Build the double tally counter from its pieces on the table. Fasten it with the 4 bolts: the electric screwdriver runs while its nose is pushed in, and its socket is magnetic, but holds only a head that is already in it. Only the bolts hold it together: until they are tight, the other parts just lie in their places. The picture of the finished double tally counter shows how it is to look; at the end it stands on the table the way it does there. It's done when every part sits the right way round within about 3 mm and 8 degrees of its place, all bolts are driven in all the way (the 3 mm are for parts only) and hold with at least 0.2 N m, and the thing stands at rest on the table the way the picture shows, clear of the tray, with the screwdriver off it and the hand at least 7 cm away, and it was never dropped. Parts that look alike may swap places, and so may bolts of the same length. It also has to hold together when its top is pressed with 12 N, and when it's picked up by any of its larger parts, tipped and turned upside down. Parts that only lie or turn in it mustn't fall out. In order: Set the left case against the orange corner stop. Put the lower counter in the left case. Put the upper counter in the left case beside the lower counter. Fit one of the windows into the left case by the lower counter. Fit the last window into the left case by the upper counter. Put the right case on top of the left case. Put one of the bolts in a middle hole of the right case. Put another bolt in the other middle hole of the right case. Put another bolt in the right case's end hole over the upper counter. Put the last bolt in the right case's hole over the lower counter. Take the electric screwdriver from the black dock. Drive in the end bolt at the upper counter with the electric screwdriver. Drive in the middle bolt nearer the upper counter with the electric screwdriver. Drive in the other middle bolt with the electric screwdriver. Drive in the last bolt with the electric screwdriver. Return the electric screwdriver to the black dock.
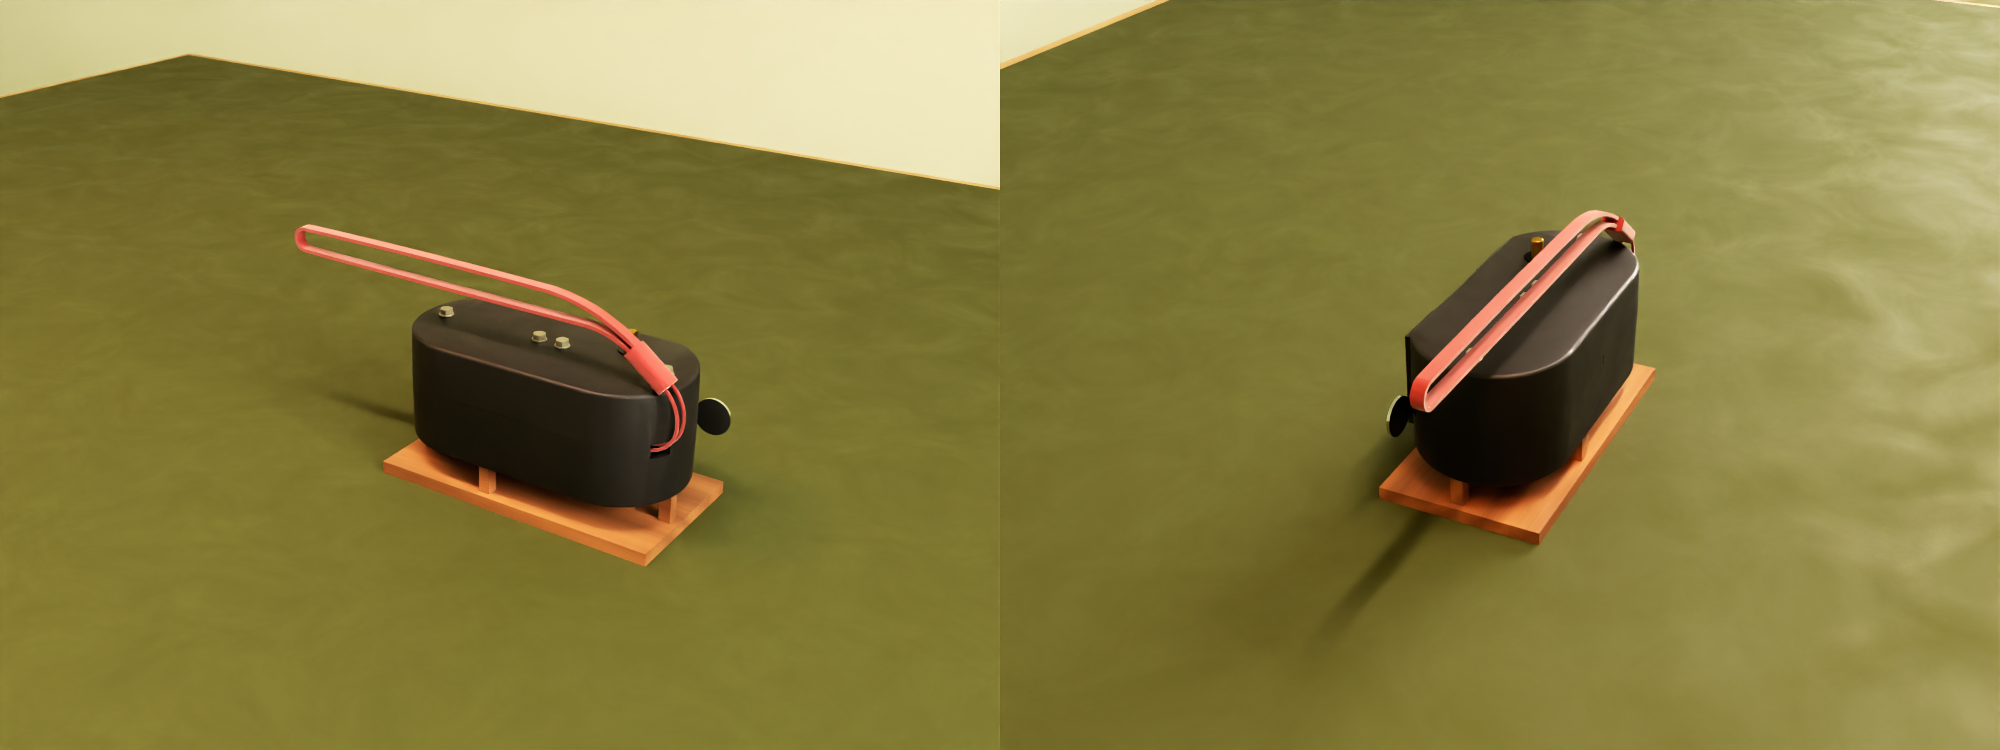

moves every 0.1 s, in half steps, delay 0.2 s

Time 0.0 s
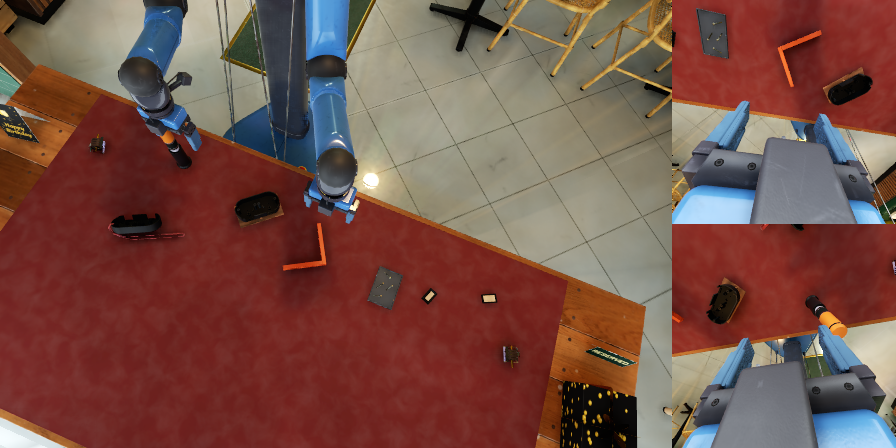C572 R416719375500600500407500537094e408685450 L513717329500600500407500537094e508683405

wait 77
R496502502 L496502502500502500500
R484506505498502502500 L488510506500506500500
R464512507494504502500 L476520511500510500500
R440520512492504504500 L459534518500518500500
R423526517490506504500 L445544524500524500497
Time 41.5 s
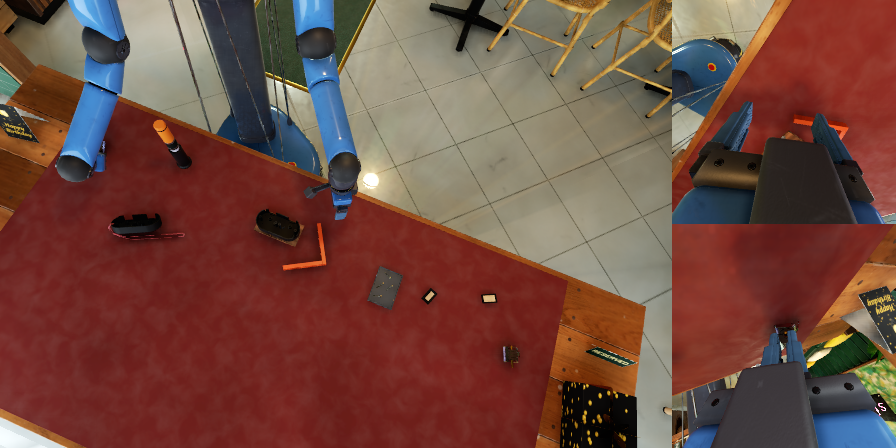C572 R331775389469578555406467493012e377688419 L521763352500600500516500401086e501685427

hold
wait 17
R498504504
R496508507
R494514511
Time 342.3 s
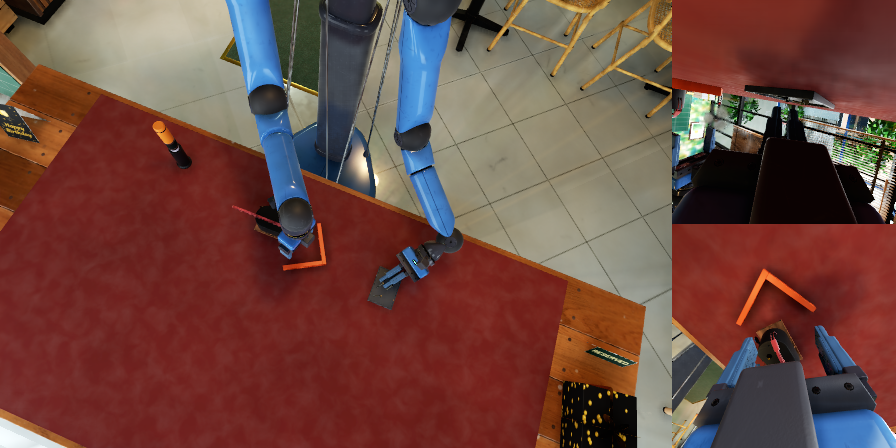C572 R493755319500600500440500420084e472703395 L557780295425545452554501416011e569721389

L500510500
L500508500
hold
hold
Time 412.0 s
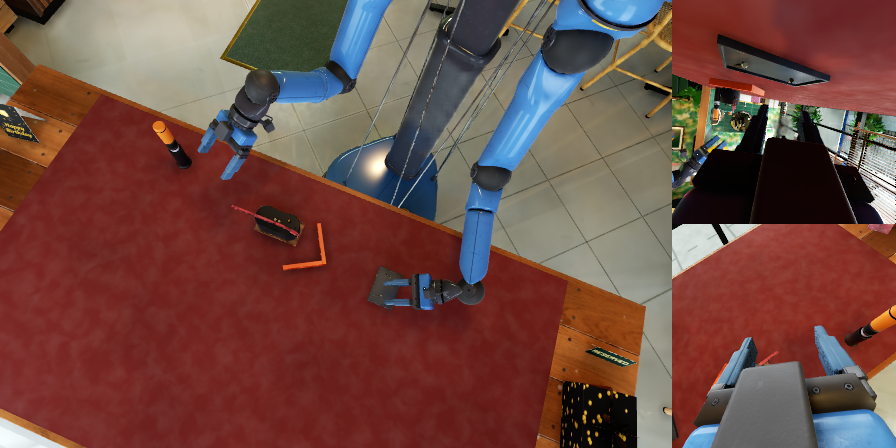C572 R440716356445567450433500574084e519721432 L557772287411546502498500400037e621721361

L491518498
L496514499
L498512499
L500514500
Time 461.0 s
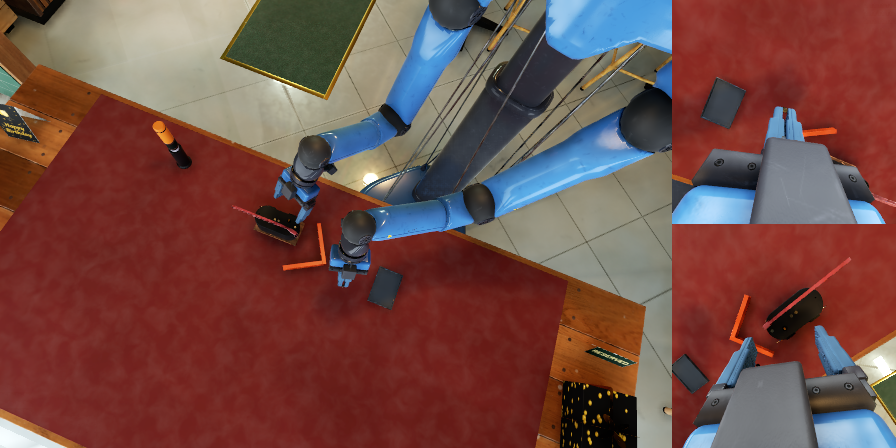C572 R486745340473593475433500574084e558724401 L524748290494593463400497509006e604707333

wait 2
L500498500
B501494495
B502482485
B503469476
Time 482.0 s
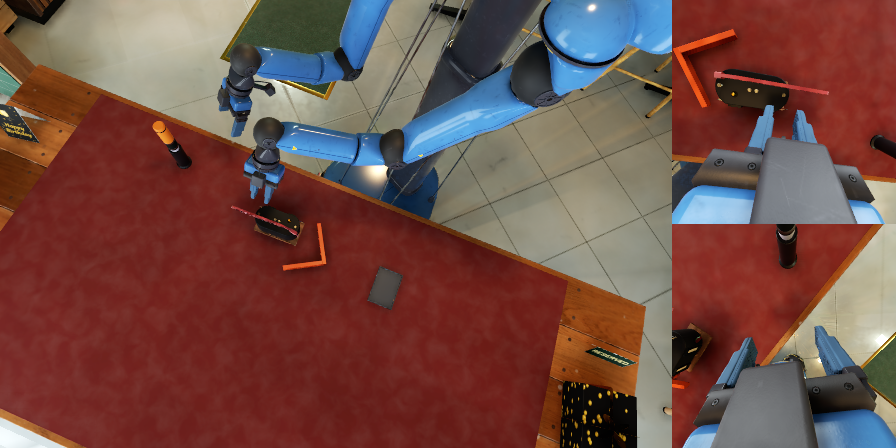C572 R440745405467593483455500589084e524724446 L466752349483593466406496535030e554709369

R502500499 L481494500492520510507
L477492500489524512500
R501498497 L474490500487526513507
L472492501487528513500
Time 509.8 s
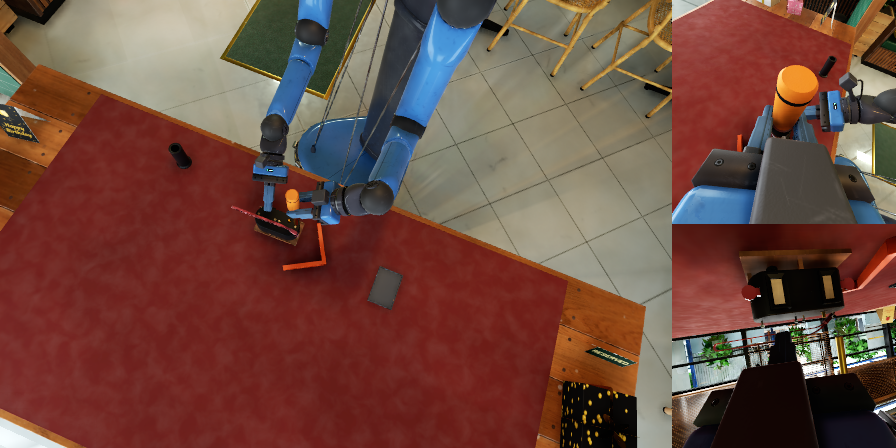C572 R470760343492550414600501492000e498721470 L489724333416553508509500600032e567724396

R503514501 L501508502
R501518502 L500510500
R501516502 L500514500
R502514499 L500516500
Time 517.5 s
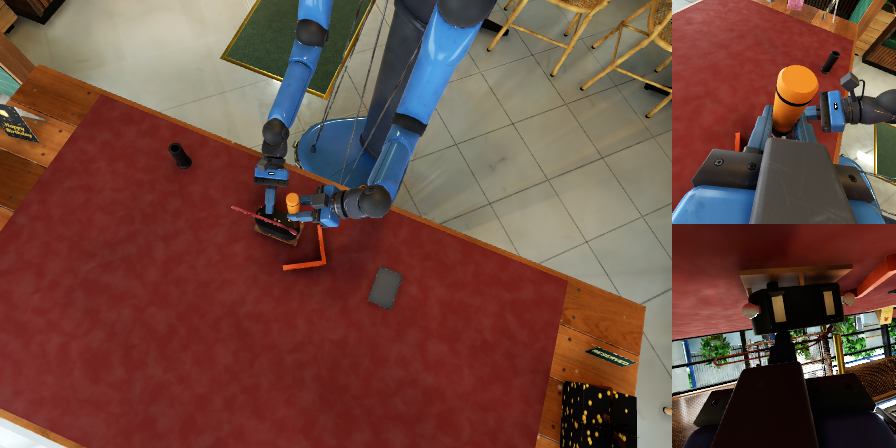C572 R471766343493549413600501492000e498720469 L488730333416553508509500600032e568724398

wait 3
L498500501
L497502499
L496504500
L496506500
L497508499
L497508499
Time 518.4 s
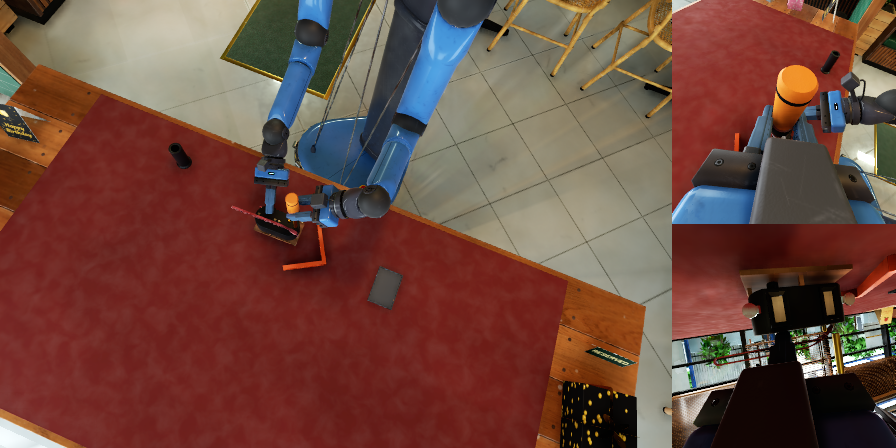C572 R471766343493549413600501492000e498720469 L488731334416553508509500600032e568724399

L500506500
L500506500
hold
hold
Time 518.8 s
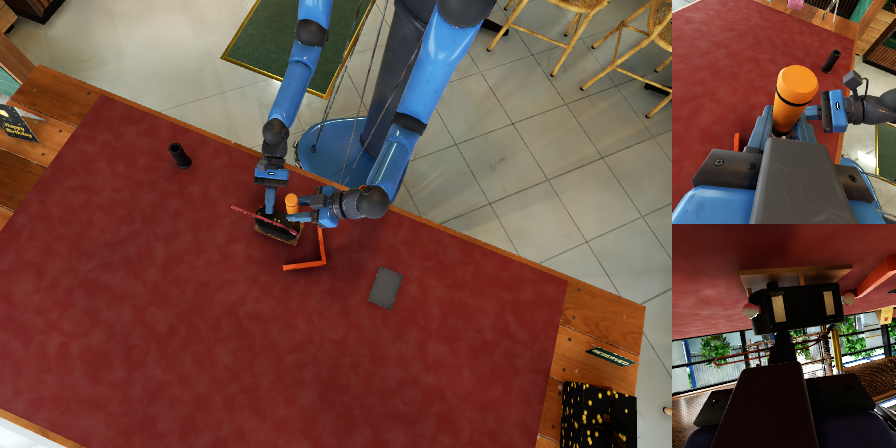C572 R471766343493549413600501492000e498720469 L488732334415553507509500600032e568724399

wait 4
L497506499
L497508499
hold
hold
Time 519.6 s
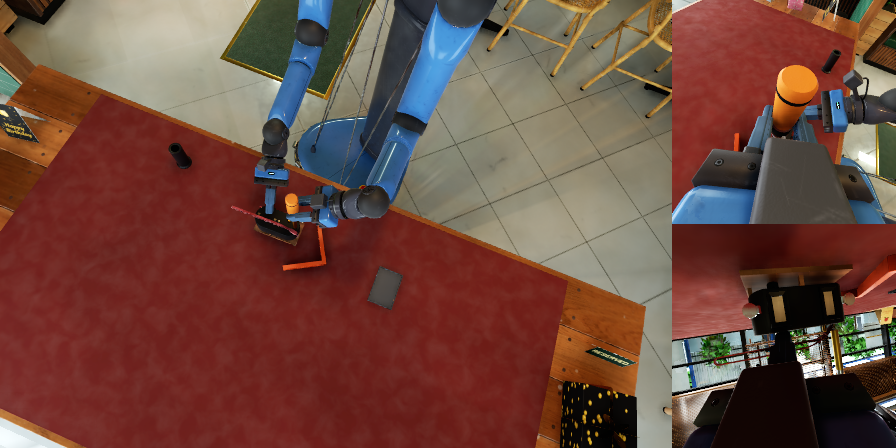C572 R471766343493549413600501492000e498720469 L488732334415553507509501600032e568724399

hold
L500506500
hold
L500506500
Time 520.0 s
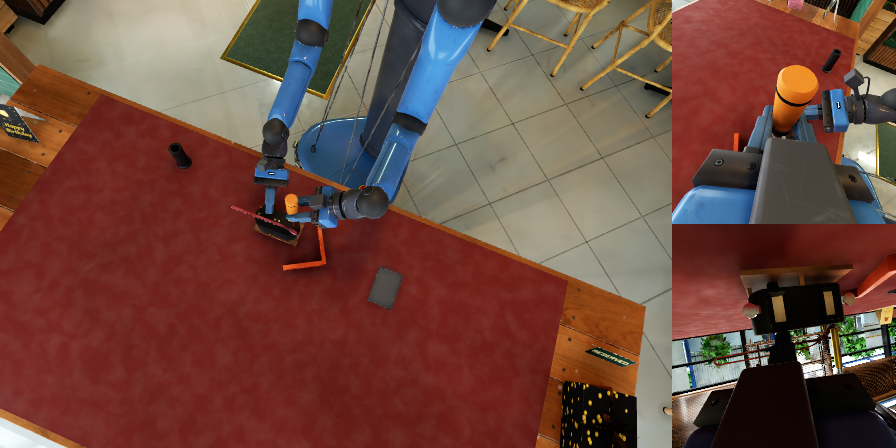C572 R471766343493549413600501492000e498720469 L488733334415553507509500600032e568724399

L499508498
hold
hold
hold
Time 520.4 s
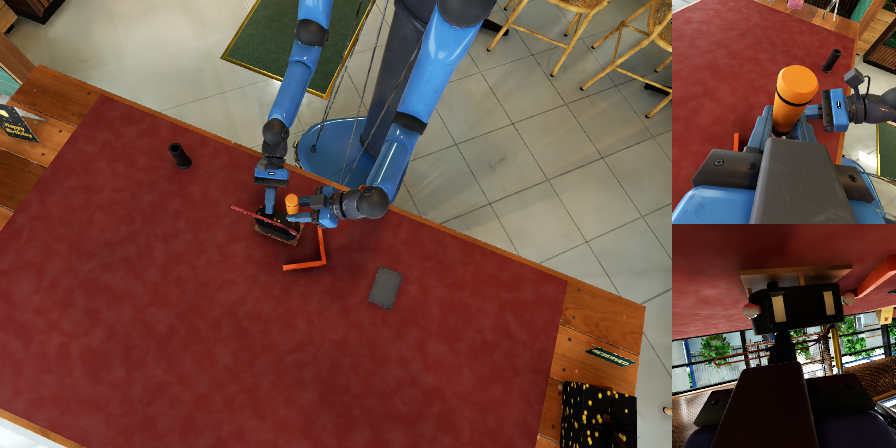C572 R471766343493549413600501492000e498720469 L488733334415552507509501600032e568724400

hold
hold
hold
L497508499
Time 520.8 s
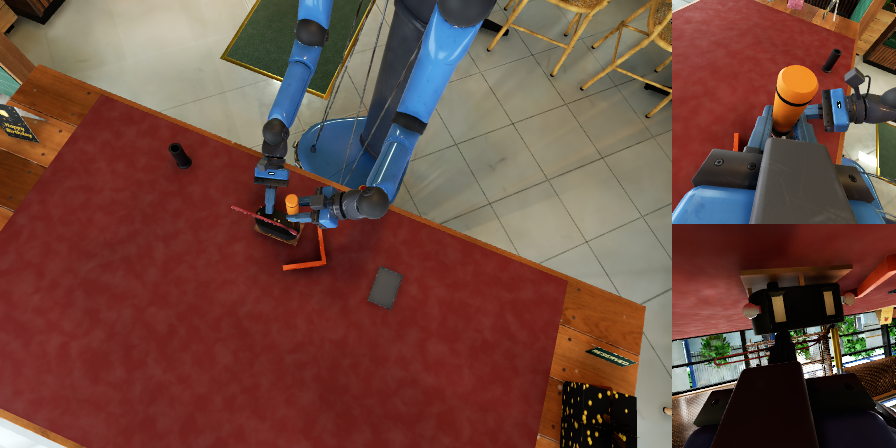C572 R471766343493549413600501492000e498720469 L488733334415553507509501600032e568724400

hold
hold
hold
hold
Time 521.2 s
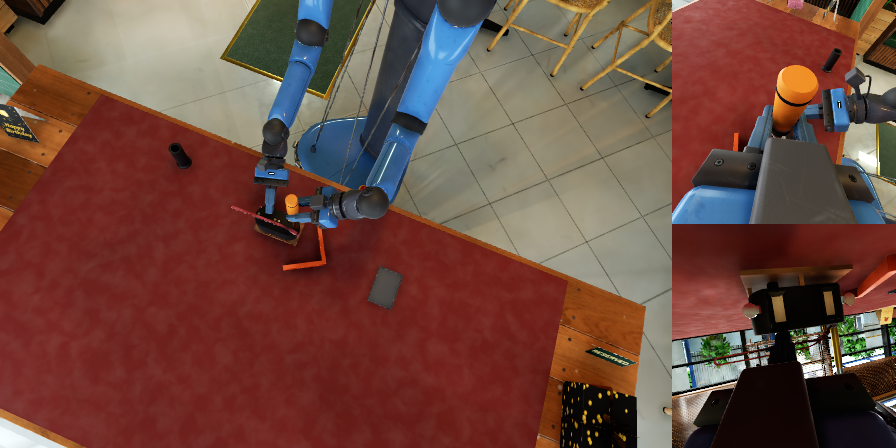C572 R471766343493549413600501492000e498720469 L488733334415553507509501600032e568724400

L499508498
hold
hold
hold
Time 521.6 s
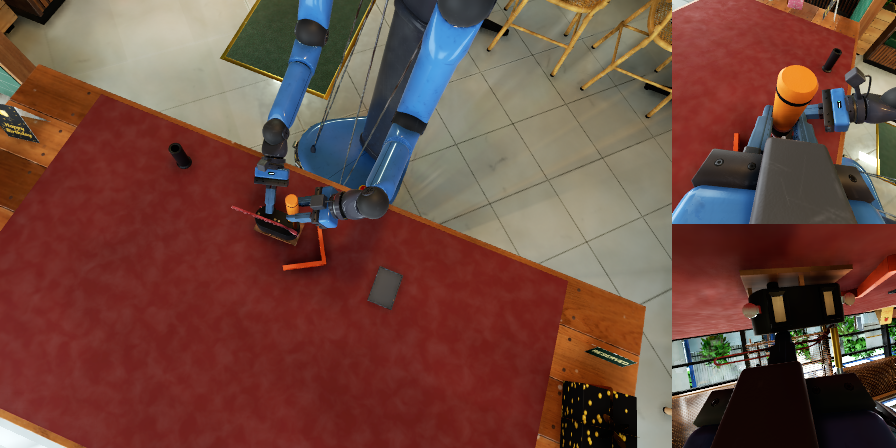C572 R471766343493549413600501492000e498720469 L488733334415553507509501600032e568724400

hold
L498508501
hold
L499508498
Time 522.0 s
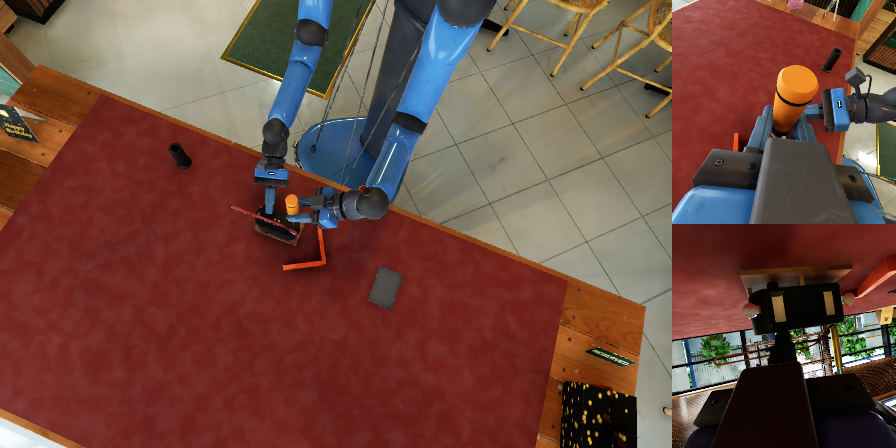C572 R471766343493549413600501492000e498720469 L488734334415553507509500600032e568724400

L499508498
hold
hold
hold
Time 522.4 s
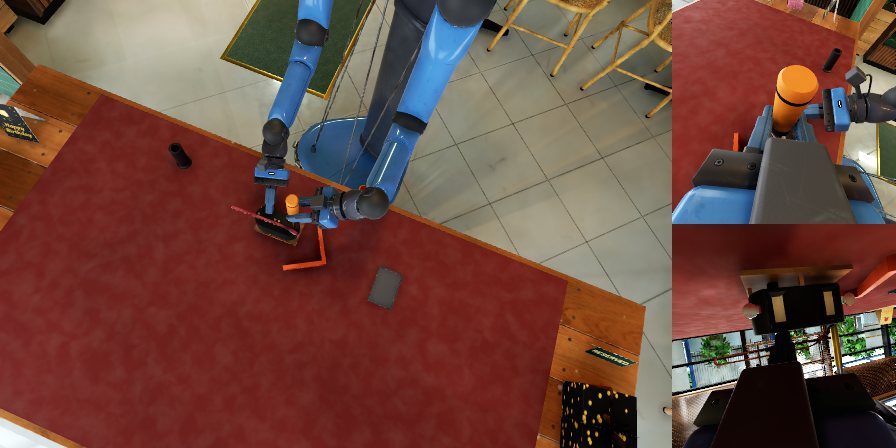C572 R471766343493549413600501492000e498720469 L488734334415552507509501600032e568724400

hold
L497508499
hold
hold
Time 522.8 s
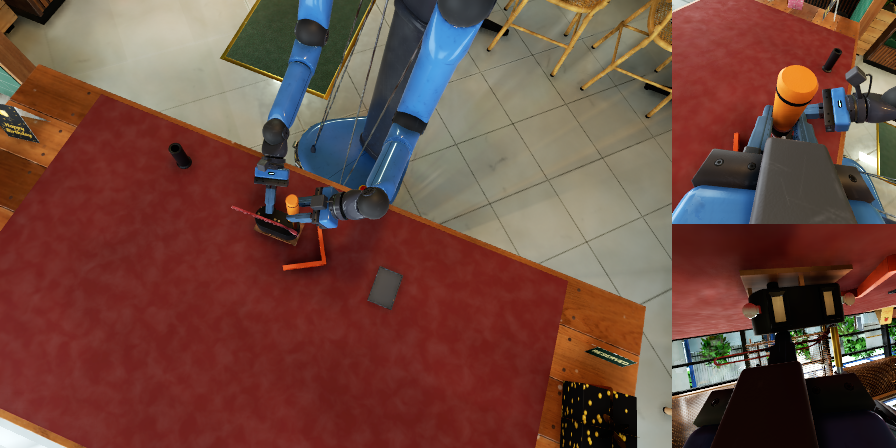C572 R471766343493549413600501492000e498720469 L488734334415552507509501600032e569724400

hold
hold
hold
hold
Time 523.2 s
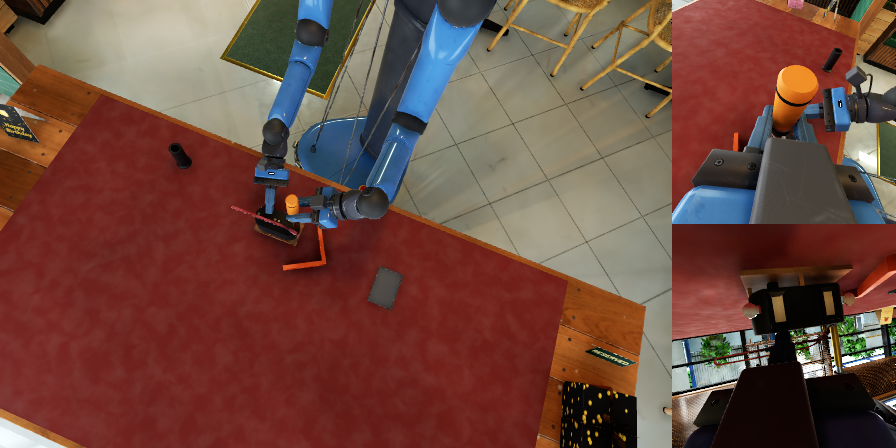C572 R471766343493549413600501492000e498720469 L488734334415553507509501600032e568724400

hold
hold
hold
hold
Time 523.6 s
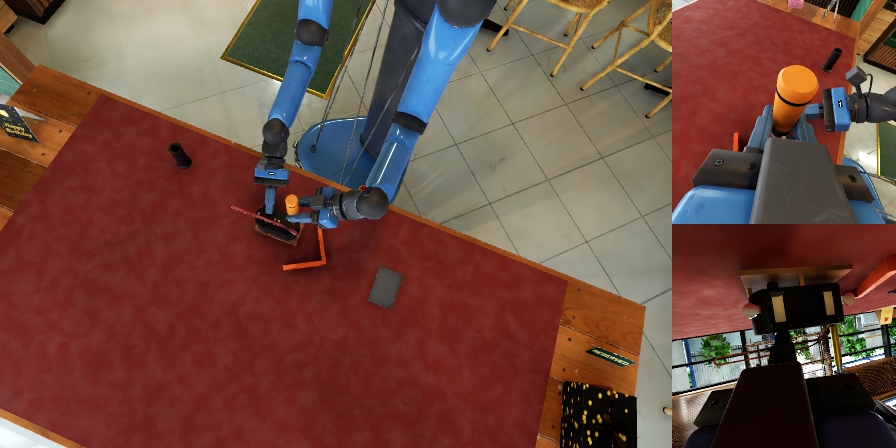C572 R471766343493549413600501492000e498720469 L488734334415553507509501600032e568724400

hold
hold
hold
hold
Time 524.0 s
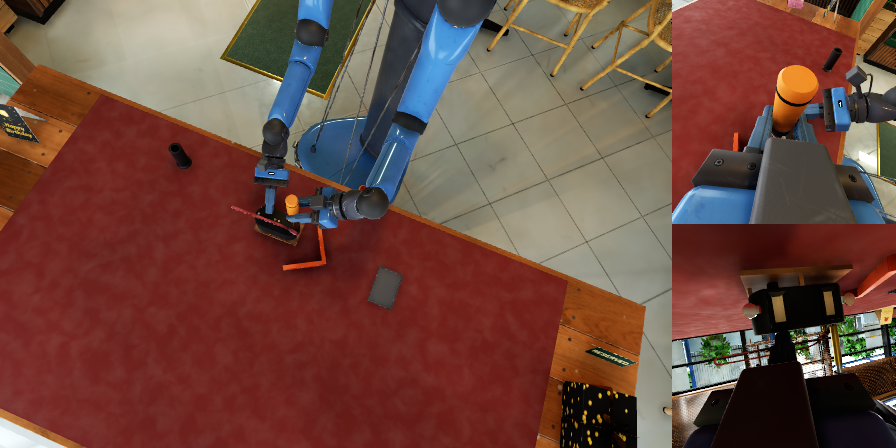C572 R471766343493549413600501492000e498720469 L488734334415553507509501600032e568724400

L499508498
hold
hold
hold
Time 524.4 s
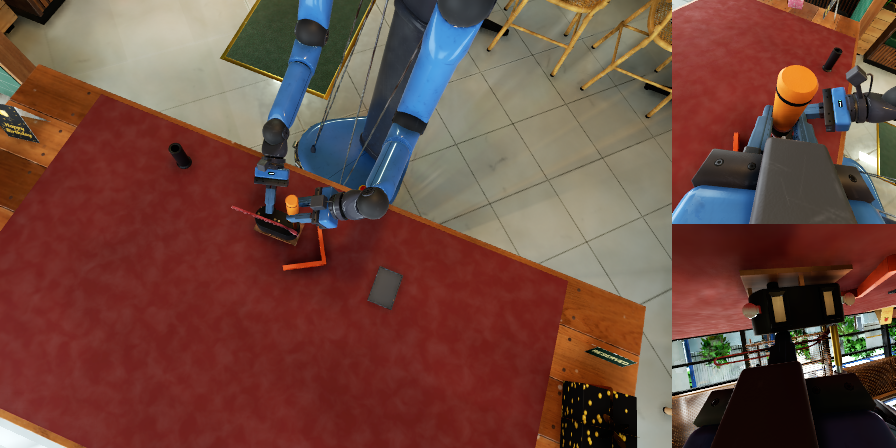C572 R471766343493549413600501492000e498720469 L488734334415553507509501600032e569724400

hold
hold
hold
hold
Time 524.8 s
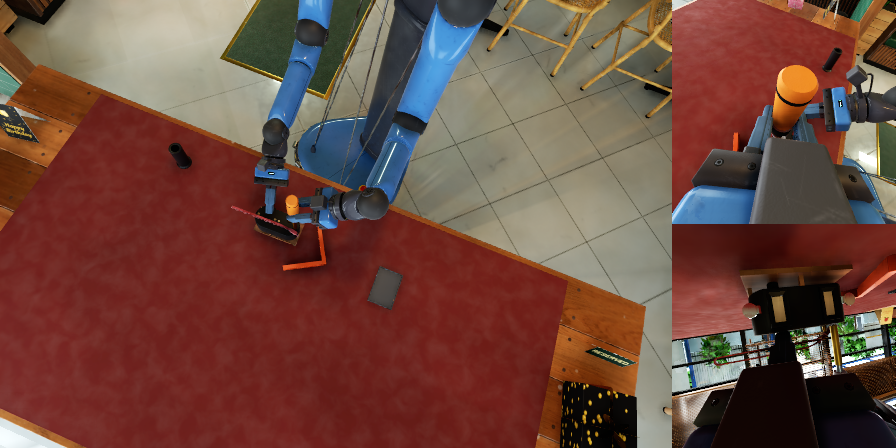C572 R471766343493549413600501492000e498720469 L488734334415552507509501600032e569724400

hold
hold
hold
hold
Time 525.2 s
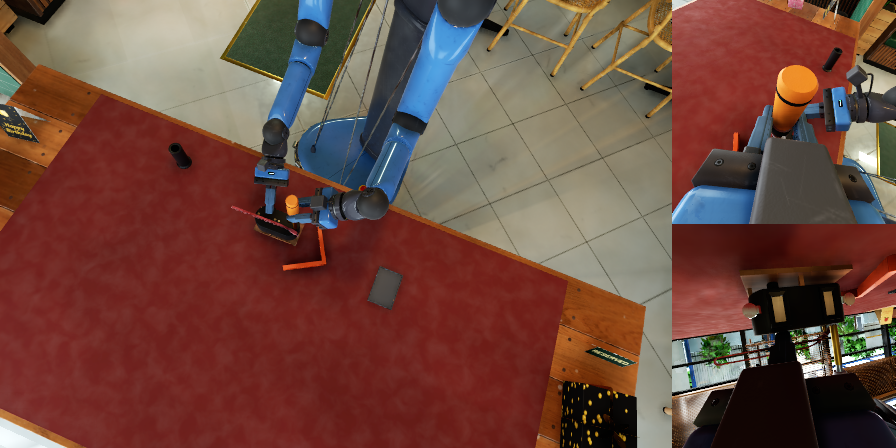C572 R471766343493549413600501492000e498720469 L488734334415552507509501600032e569724400

hold
hold
hold
hold
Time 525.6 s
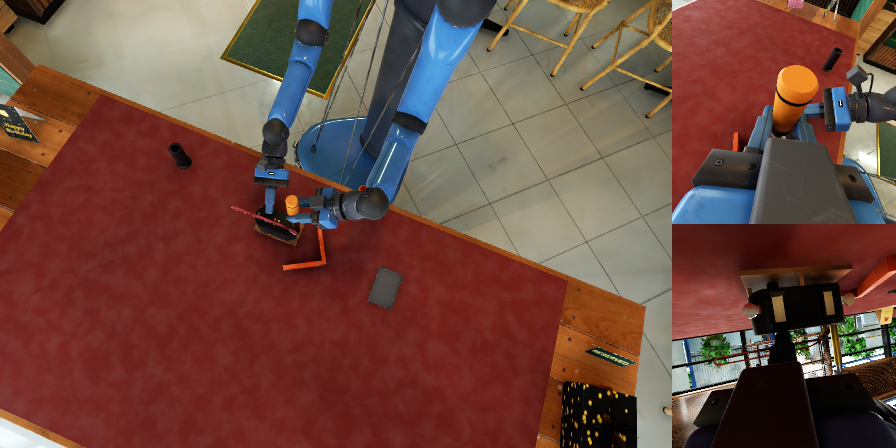C572 R471766343493549413600501492000e498720469 L488734334415552507509501600032e569724400

L497506499
hold
hold
hold
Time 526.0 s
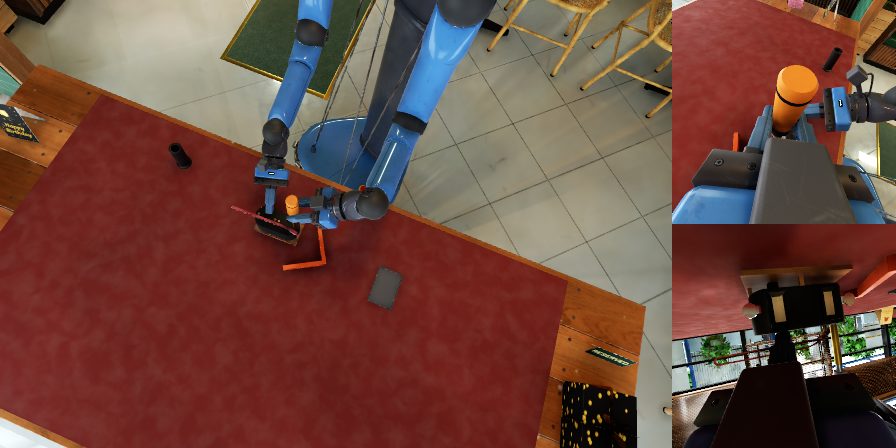C572 R471766343493549413600501492000e498720469 L488735334415553507509501600032e568724400

L499506498
hold
L498506501
L498506501502500499500
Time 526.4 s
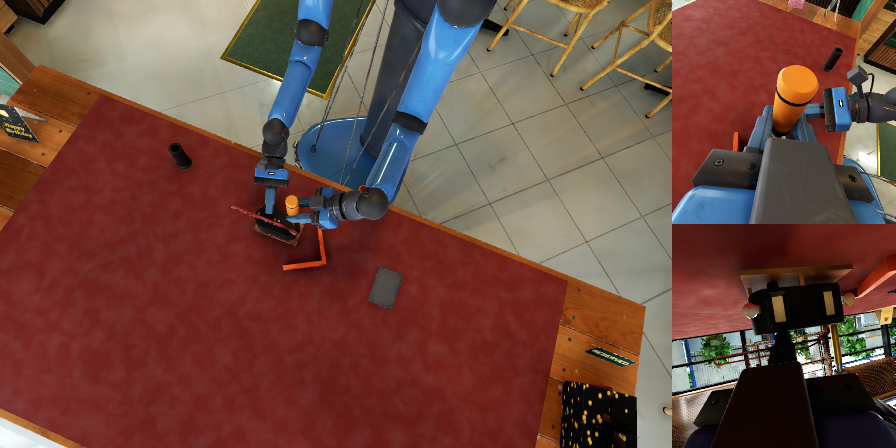C572 R471766343493549413600501492000e498720469 L488735333415553507508500600032e569724400

hold
L497508499
hold
hold
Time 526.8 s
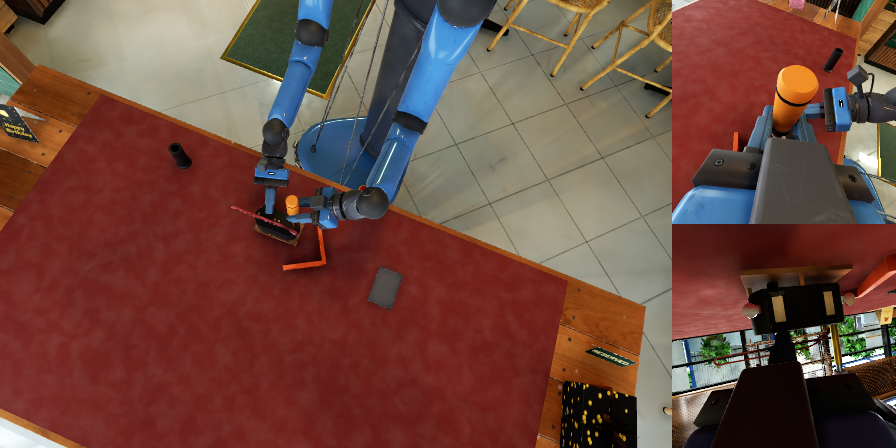C572 R471766343493549413600501492000e498720469 L488735334415552507508501600032e569724400

hold
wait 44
L500504500
L500500500
L499496498
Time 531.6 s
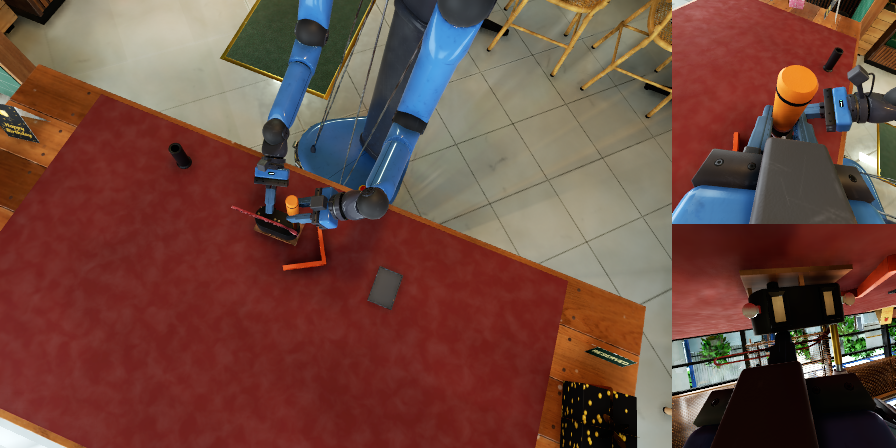C572 R471766343493549413600501492000e498720469 L488735334415553507508501600032e569724400

L499490498503502498500
L497482499
L497474502
L489476505
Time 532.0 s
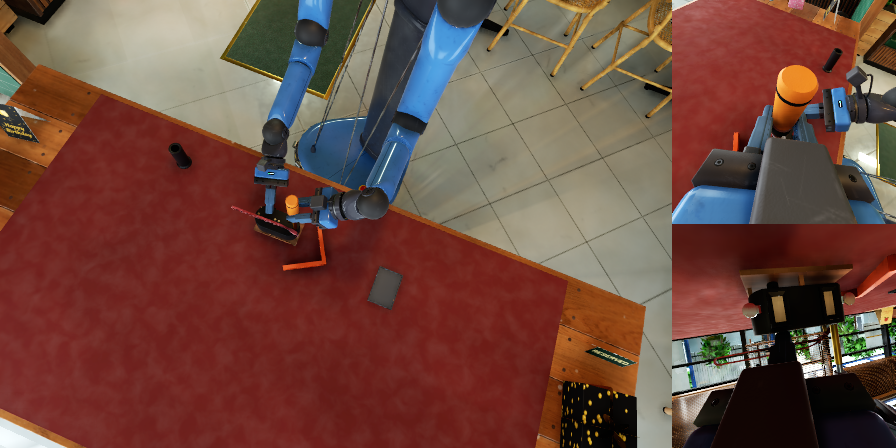C572 R471766343493549413600501492000e498720469 L488734334415553508509500600032e568724400

L475484506
L465490508
L458496512
L461500513
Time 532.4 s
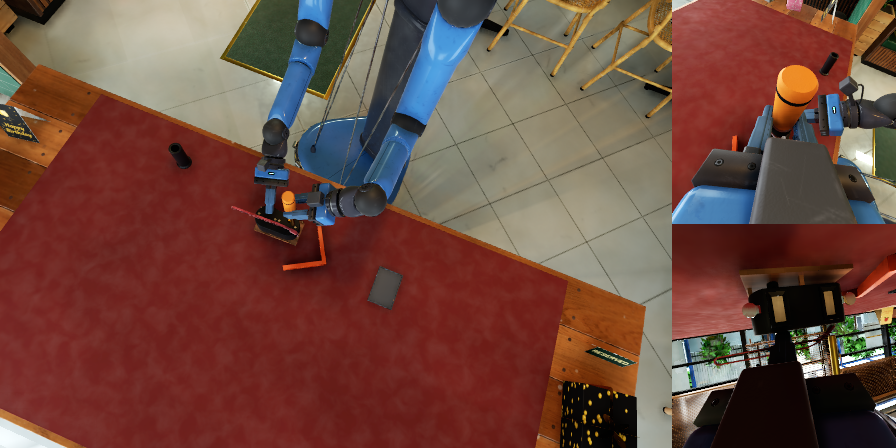C572 R471766343493549413600501492000e498720469 L485730335416553508509499600032e567724398

L466502510
L478502507
L490502504
hold
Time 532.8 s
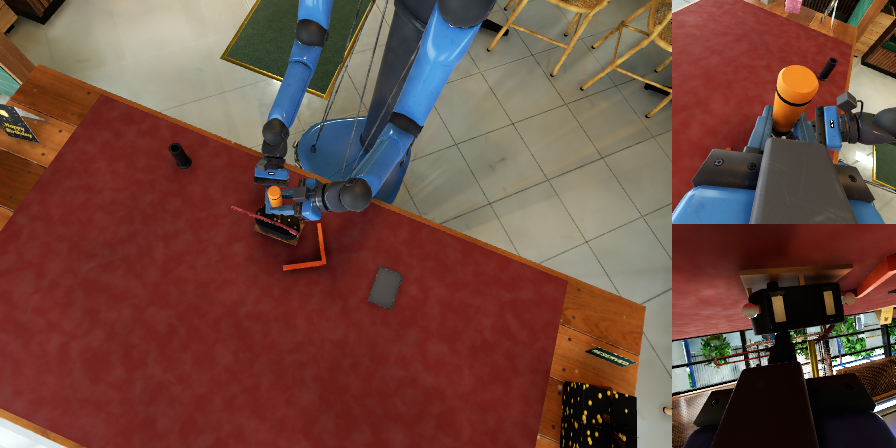C572 R471766343493549413600501492000e498720469 L477729337416553508509499600032e565724398

hold
hold
hold
hold
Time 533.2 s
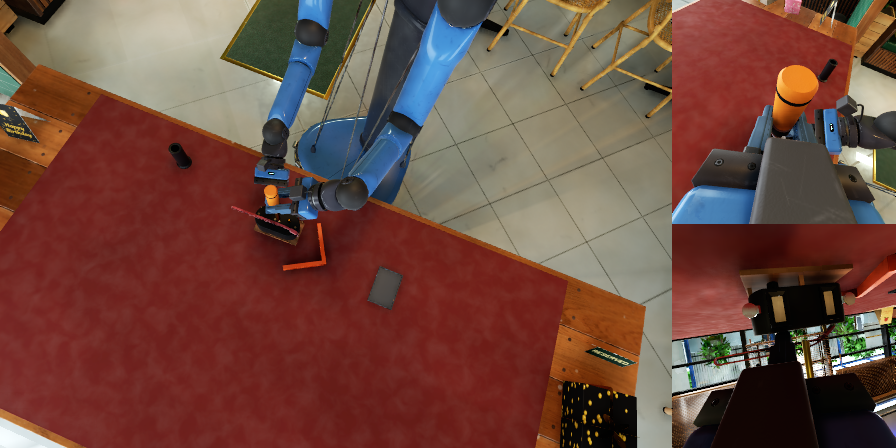C572 R471766343493549413600501492000e498720469 L475730338416553508509499600032e565724398

hold
hold
hold
hold
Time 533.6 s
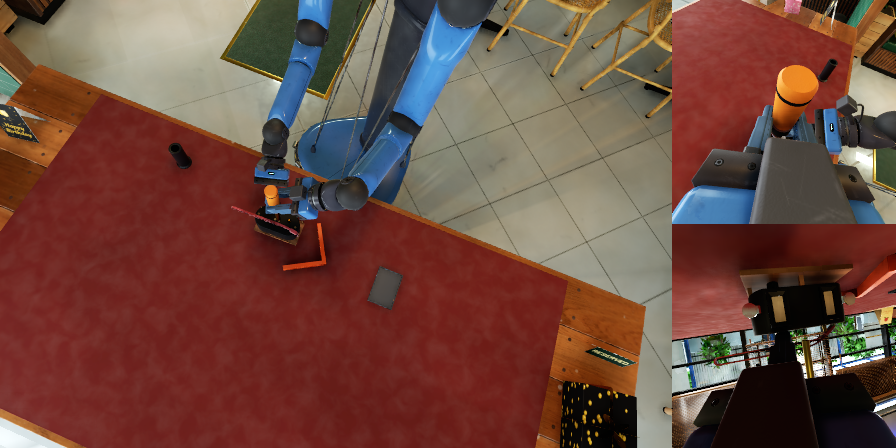C572 R471766343493549413600501492000e498720469 L475730338416553508509499600032e565724398

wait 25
L499500498
L499502498
L499506498
L501508497
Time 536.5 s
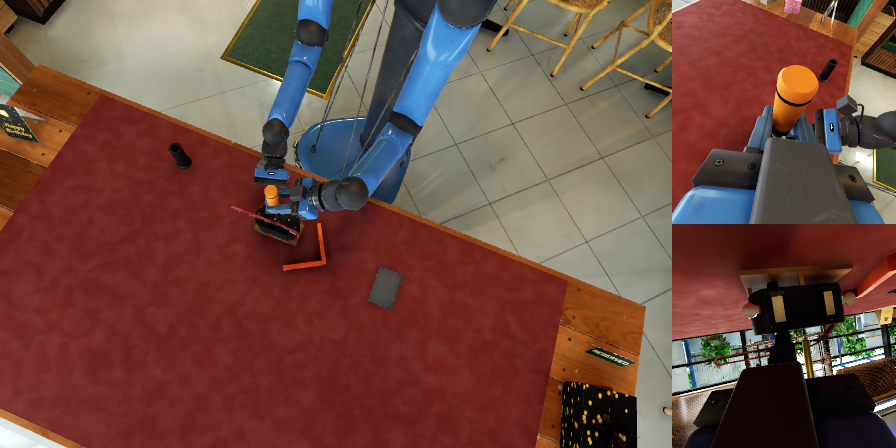C572 R471766343493549413600501492000e498720469 L475730338416553508509499600032e565724398

L501508497
L500508500
L500506500
L500504500
